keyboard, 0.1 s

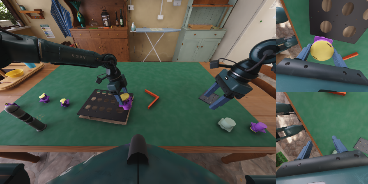R 312 300 261, -21 98 0, 27 6 96, 67. L -78 380 344, 25 95 -17, 24 11 97, 68. Base. Head 0 44. Camera 532, 0 70 72, 100 0 0

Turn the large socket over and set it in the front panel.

R> d4 r3 s1 l3 L> a7 f5 w2 q1 j3 x10
